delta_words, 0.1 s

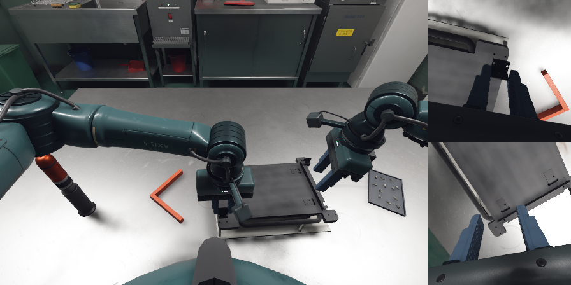R 249 390 289, -16 99 5, 26 -1 97, 44. L 21 445 241, 0 100 0, -100 0 -7, 23. Base. Head 0 44. Camera 1332, 0 69 72, 100 0 0

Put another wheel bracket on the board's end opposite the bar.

R right 0 tipaway 0 open 1 L close 3 B500500500
